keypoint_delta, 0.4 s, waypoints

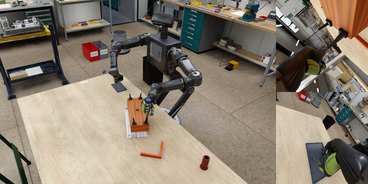R -173 1057 1685, 1 100 3, 21 -3 98, 1, tips 18 35 106, 19 59 108, 6 44 74, -10 40 66, -21 39 59. L 98 865 1036, 31 9 -95, 95 -12 30, 0, tips 16 -43 124, 17 -52 123, 6 -42 77, -10 -38 74, -23 -36 71. Base. Camera 1103, 1 56 83, 100 -2 0

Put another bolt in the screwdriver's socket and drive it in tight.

R500500500500500504498501495t500500500i500500500m500500500r500500500l500500500 L500503500500499501500499501t502485494i502512495m500499496r500498492l502498488 B500500500
